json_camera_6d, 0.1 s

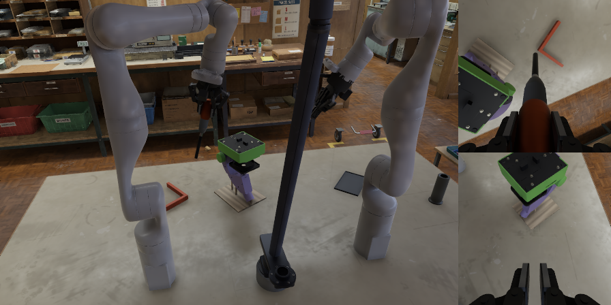R 296 -140 1132, -50 74 45, 4 -50 87, 11. L -75 -145 1105, -16 74 65, -96 -26 6, 34. Camera 813, -3 -87 -50
{"right": {"position": [0.296, -0.140, 1.132], "rotation": [-0.865, -0.451, -0.222, 0.037, -0.498, 0.867], "gripper": 0.011}, "left": {"position": [-0.075, -0.145, 1.105], "rotation": [-0.218, 0.615, -0.758, -0.963, -0.264, 0.062], "gripper": 0.034}}

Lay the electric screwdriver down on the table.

{"right": {"position": [0.296, -0.140, 1.132], "rotation": [-0.865, -0.450, -0.222, 0.037, -0.497, 0.867], "gripper": 0.011}, "left": {"position": [-0.121, -0.118, 1.126], "rotation": [-0.289, 0.519, -0.804, -0.924, -0.372, 0.092], "gripper": 0.000}}
